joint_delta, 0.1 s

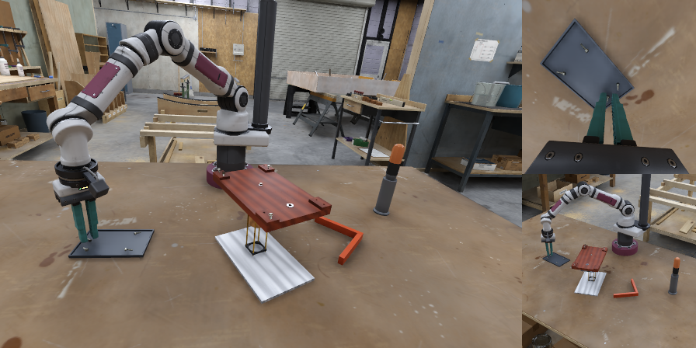R joints 40 55 78 -22 56 89, 358 -328 27, -7 -6 -100, 65 -76 0, 10. Camera 910 -54 407, -91 16 -38, 15 99 7

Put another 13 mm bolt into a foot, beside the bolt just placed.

R500504499501497506500
